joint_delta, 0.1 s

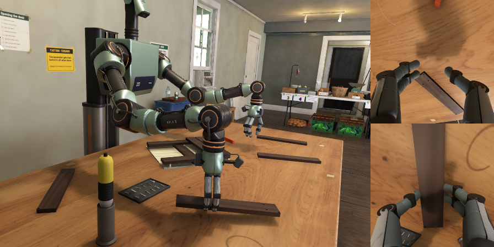R joints 40 32 60 24 -103 56, 567 -513 809, 0 -2 -100, 30 -95 2, 41, tips 0 -31 145, 12 28 147, -12 28 146. L joints 53 -5 55 -2 -107 -122, 657 180 853, 1 -4 -100, 58 81 -2, 49, tips 0 34 145, 12 -33 146, -12 -33 146. Torso joints 641. Base. Camera 673 -1176 1168, -26 94 -21, 96 28 5

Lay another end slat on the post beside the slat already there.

R509505511503479502485t500523493i500482496m500483496 L501500498500500501499t500500500i500500500m500500500 B500500500
